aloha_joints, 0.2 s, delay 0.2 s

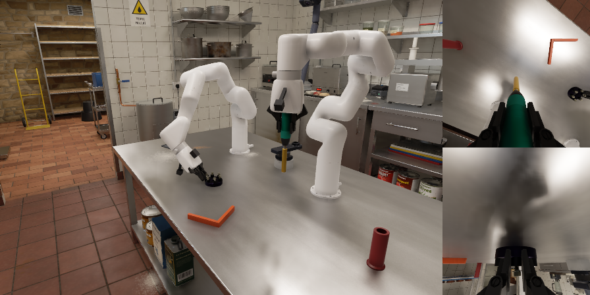R joints 2 32 17 115 38 57 43, 455 -66 35, -42 54 -73, -79 -61 0, 16. L joints 6 -34 -11 126 -6 87 29, 361 383 353, 0 0 -100, 53 -85 0, 33. Camera 1022 1076 584, -48 -82 -31, -86 51 -2
[0.106, -0.591, -0.196, 2.203, -0.105, 1.524, 0.505, 0.37, 0.031, 0.557, 0.304, 2.007, 0.656, 0.997, 0.752, 0.18]

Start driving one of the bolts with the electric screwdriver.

[0.180, -0.528, -0.034, 2.166, -0.008, 1.507, 0.779, 0.00, 0.031, 0.557, 0.304, 2.007, 0.656, 0.997, 0.751, 0.00]
